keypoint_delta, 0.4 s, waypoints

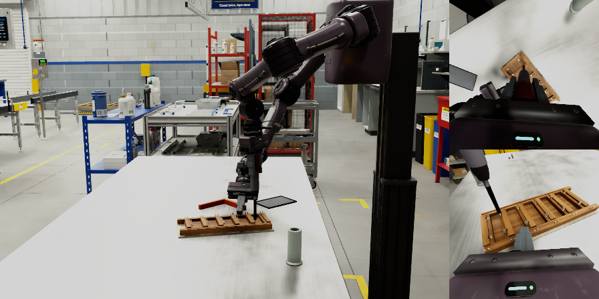R 49 535 1636, -16 51 -84, -98 -1 18, 0. L 99 370 1553, 6 100 -4, -57 0 -82, 34. Base. Camera 1336, 0 19 98, 100 1 0

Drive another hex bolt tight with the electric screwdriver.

R501503500505504502497504504 L500506499520500529481500473 B500500500
